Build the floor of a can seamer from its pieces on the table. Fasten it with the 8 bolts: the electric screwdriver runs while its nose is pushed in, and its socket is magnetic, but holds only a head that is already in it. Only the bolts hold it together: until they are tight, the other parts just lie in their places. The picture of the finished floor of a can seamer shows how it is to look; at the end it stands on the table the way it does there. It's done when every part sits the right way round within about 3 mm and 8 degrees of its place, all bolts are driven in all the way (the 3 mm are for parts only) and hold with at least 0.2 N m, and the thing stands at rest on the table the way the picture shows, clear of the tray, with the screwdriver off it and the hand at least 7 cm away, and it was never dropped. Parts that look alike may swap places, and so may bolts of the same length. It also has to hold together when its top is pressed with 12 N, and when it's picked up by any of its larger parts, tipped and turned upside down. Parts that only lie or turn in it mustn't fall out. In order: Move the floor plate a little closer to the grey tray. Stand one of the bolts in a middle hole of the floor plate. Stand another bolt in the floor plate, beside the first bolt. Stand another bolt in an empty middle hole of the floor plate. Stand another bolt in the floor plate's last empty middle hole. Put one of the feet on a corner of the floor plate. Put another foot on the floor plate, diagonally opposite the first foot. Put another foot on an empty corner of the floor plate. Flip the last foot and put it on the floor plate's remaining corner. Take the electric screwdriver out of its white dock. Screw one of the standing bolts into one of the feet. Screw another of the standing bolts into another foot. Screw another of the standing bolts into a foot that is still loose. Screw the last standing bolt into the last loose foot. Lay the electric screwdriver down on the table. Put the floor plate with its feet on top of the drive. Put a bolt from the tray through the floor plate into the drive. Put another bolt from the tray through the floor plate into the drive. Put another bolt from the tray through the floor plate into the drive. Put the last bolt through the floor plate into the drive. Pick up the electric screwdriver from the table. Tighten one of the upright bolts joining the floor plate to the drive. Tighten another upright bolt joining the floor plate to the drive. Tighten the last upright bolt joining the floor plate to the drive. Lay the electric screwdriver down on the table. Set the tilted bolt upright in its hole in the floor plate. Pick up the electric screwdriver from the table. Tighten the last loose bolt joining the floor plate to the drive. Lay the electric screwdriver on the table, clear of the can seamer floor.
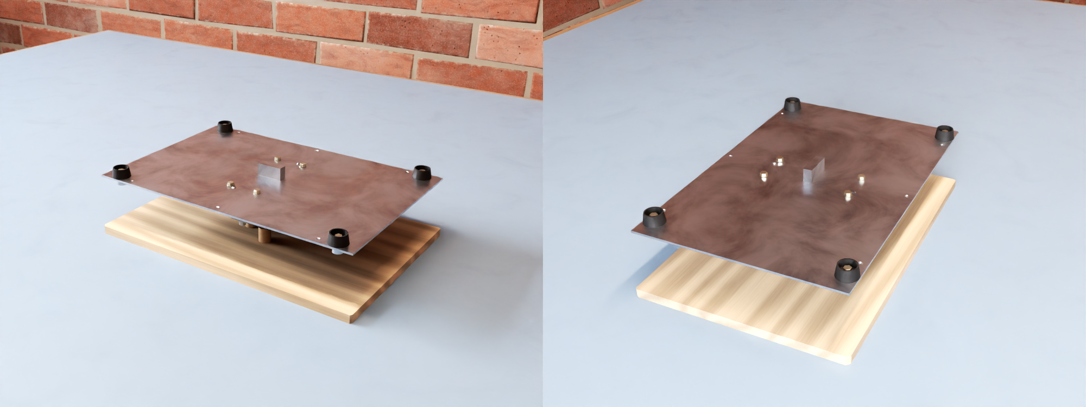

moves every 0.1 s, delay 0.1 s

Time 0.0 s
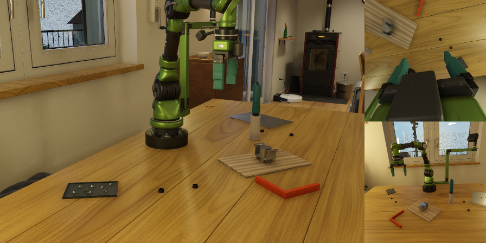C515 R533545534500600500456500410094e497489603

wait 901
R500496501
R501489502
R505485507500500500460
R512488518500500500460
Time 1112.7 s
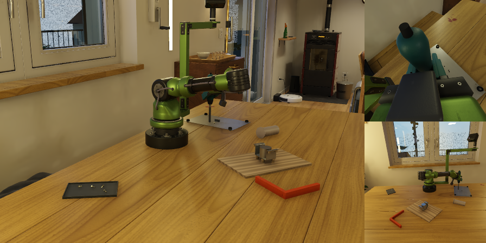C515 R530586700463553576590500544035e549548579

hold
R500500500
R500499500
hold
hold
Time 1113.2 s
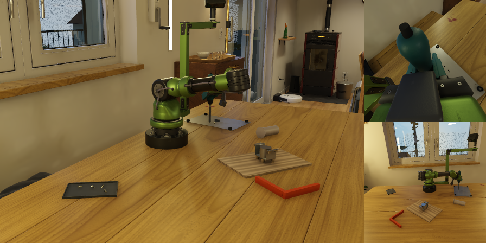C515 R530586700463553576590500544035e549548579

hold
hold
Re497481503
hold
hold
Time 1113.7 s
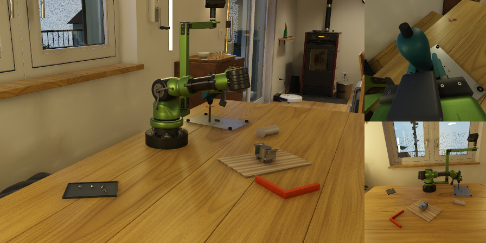C515 R530586700463553576590500544035e548545580

hold
hold
hold
hold
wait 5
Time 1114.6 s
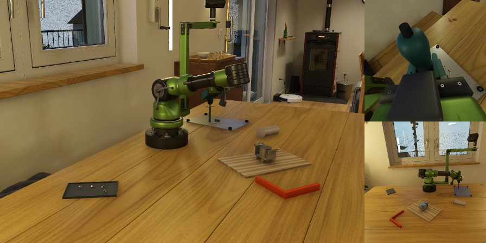C515 R530586700463553576590500544035e548543580

hold
hold
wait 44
R500498500
R500497499
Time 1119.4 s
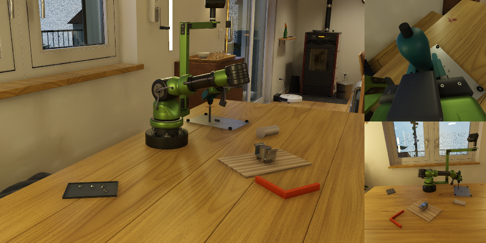C515 R530586700463553576590500544035e548543580

R500495499
R500493500
R498490501
R495487501500499500500
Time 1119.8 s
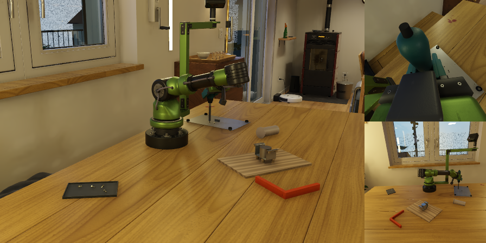C515 R530584700463553577590500544035e548542580

R488483503500497500500
R480481505500494500500
R471484506500491500500
R465488507500490500500
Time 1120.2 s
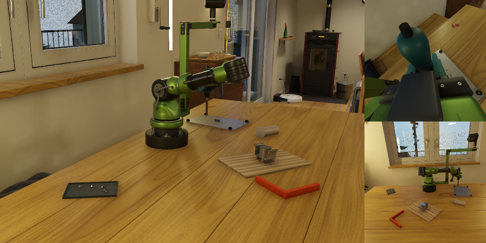C515 R525577702459553574588500548035e548539582

R464495507500490500500
R468503505500491501500
R474509504500493501500
R481511503500494500500
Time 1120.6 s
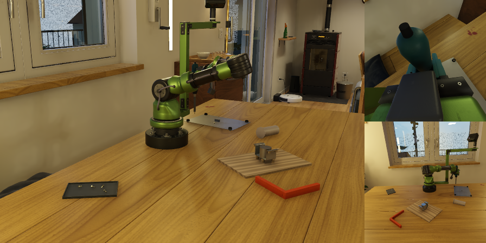C515 R509575704449553567580501560035e551537589

R487511502500496500500
R492509500
R496505500
R499501500
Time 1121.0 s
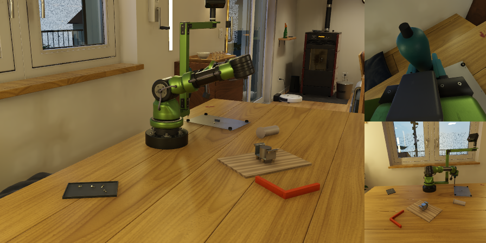C515 R503580705444553564576501565035e554538594

hold
hold
hold
hold
hold
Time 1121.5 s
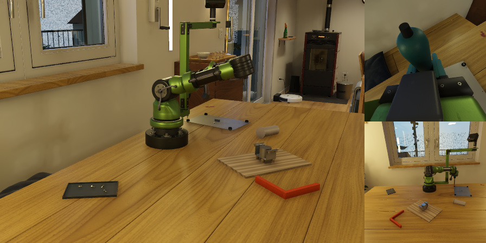C515 R503581705445553564576501565035e554538594

hold
hold
hold
hold
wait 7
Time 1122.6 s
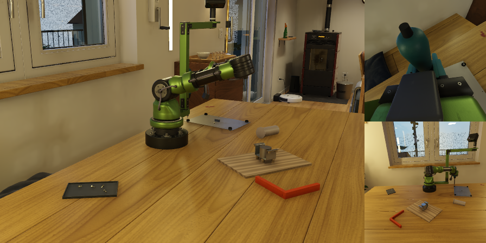C515 R503581705445553564576501565035e554538594

hold
hold
hold
hold
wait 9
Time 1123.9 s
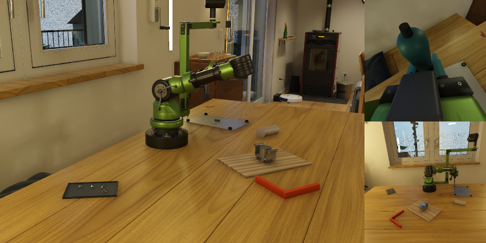C515 R503581705445553564576501565035e554538594

hold
hold
hold
hold
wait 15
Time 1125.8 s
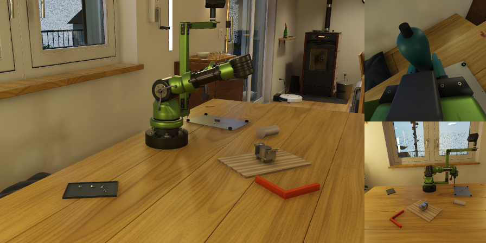C515 R503581705445553564576501565035e554538594

hold
hold
hold
hold
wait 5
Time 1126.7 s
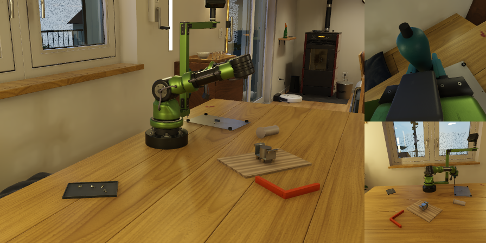C515 R503581705445553564576501565035e554538594

hold
hold
hold
hold
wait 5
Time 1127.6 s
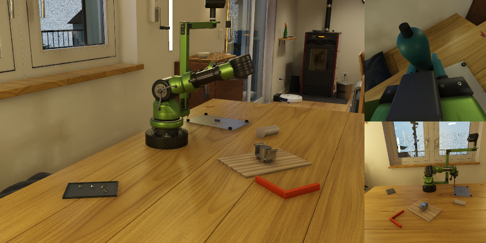C515 R503581705445553564576501565035e554538594

hold
hold
hold
hold
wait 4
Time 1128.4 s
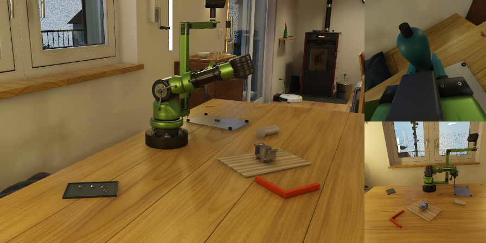C515 R503581705445553564576501565035e554538594

hold
hold
hold
hold
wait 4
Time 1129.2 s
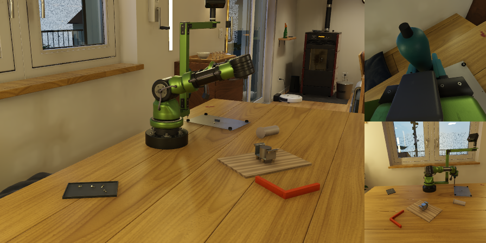C515 R503581705445553564576501565035e554538594

hold
hold
hold
hold
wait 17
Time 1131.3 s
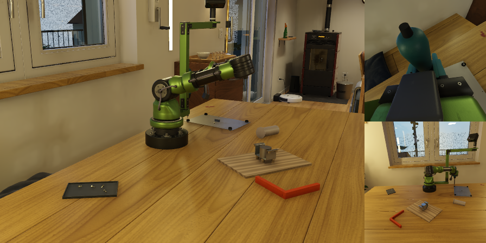C515 R503581705445553564576501565035e554538594

hold
hold
hold
hold
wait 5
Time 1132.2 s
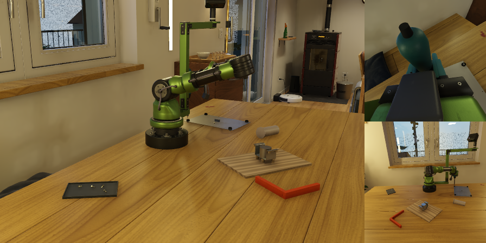C515 R503581705445553564576501565035e554538594

hold
hold
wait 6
R501501500
R502503501
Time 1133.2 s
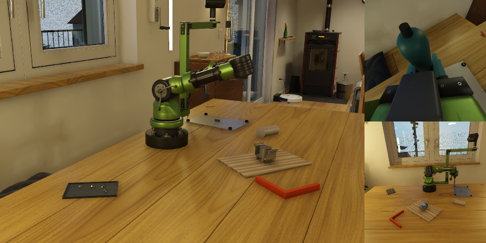C515 R503581705445553564576501565035e554538594

R502504501
R501503501
R500503500
R500503500
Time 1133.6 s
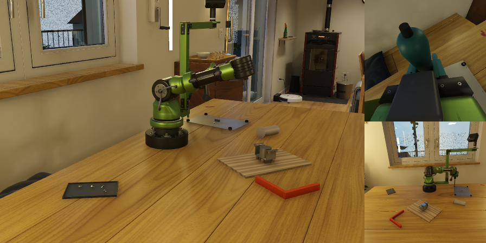C515 R503582706445553564576501565035e554539595

R500502500
R500502500
R500502499
R500502499
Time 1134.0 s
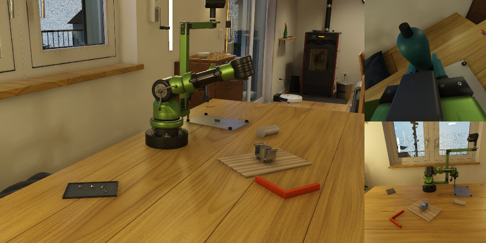C515 R503584706445553564576501565035e555539595

hold
R500501500
R500501500
R499501499
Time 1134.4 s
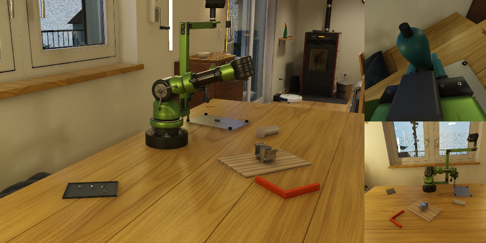C515 R503585706445553564576501565035e555539595

R500501499
hold
R501501500
hold
